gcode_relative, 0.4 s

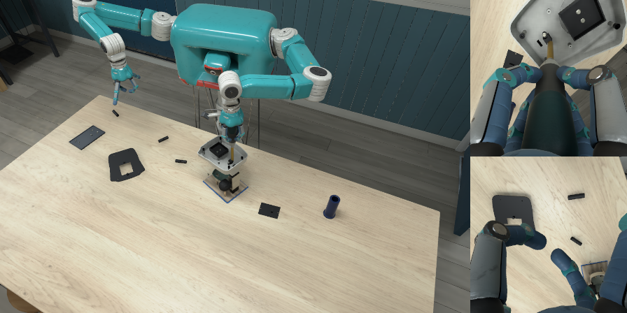R 327 -330 300, 0 0 -100, 0 100 0, 12, tips 0 -12 111, 96 0 109, 0 13 112, -95 0 109. L 471 178 313, -2 1 -100, -34 -94 -1, 22, tips 0 20 122, 17 0 122, 0 -16 123, -18 0 123. Base. Camera 1230 432 1079, -64 -21 -74, -30 96 -1

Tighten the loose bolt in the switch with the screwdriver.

T1 G91 G1 X0.0 Y0.0 Z0.0 A0.0 B0.0 C0.0 S12.0
T2 G91 G1 X13.1 Y-10.3 Z11.3 A0.0 B0.0 C0.0 S7.7
T2 M100 (thumb) -2.0 0.1 -0.8
